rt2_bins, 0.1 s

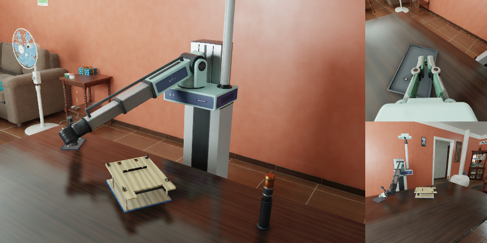R 604 -379 48, -67 -61 -42, -71 69 14, 6. Base. Camera 1731 1055 792, -78 -52 -35, -56 83 3

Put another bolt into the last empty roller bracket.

0 129 142 132 141 128 134 239 128 128 128
